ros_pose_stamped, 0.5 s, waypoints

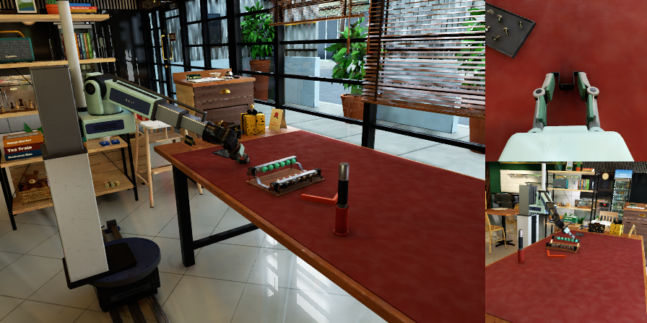R 607 -352 22, 58 44 -69, 61 -80 0, 42. Base. Camera -262 -1909 593, 46 83 -31, 87 -50 -4
pose: {position: {x: 0.6066, y: -0.3525, z: 0.0223}, orientation: {x: -0.871, y: -0.294, z: -0.374, w: 0.126}}
gripper: {position: 0.0417}
base: {forward: 0.0000, left: 0.0000, turn_left: 0.000}

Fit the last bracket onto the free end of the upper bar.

pose: {position: {x: 0.6066, y: -0.3526, z: 0.0224}, orientation: {x: -0.870, y: -0.294, z: -0.375, w: 0.127}}
gripper: {position: 0.0000}
base: {forward: 0.0001, left: -0.0001, turn_left: 0.000}
